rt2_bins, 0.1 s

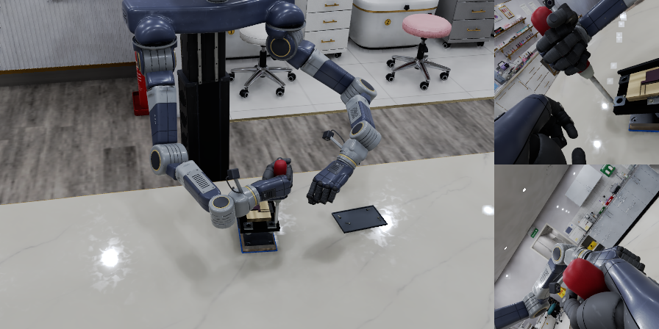R 472 39 267, -77 63 10, 63 77 8, 0, tips 35 63 103, 20 36 71, 6 36 68, -9 32 63, -22 31 60. L 546 114 153, 11 -27 -96, -36 89 -29, 5, tips 18 -32 106, 18 -62 108, 6 -43 74, -10 -40 66, -21 -39 60. Base. Camera 1620 -558 1149, -76 32 -57, 38 93 2

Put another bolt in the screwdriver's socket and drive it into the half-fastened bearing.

0 128 129 128 128 128 128 255 128 128 128 128 128 128 128 128 128 128 128 128 128 128 128 128 128 128 128 128 128 242 128 128 128 128 128 128 128 128 128 128 128 128 128 128 128 128 128 128
